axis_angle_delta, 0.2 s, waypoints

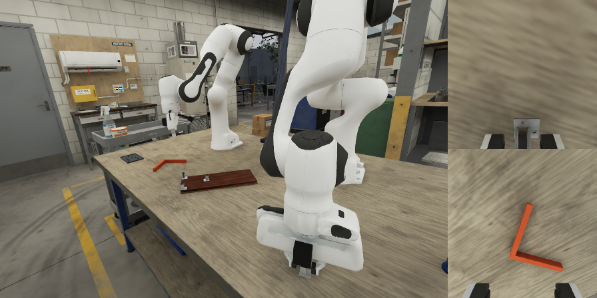R 400 -330 930, 0 -1 -100, 56 83 -1, 55. L 574 497 783, 1 0 -100, -36 93 0, 30. Camera 923 667 1168, -62 -72 -30, -74 67 -7

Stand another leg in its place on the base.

right position: 0.0 0.0 0.0; rotation: 0.46 -0.86 0.20 0.1
left position: 0.0 0.0 0.0; gripper: 2.5
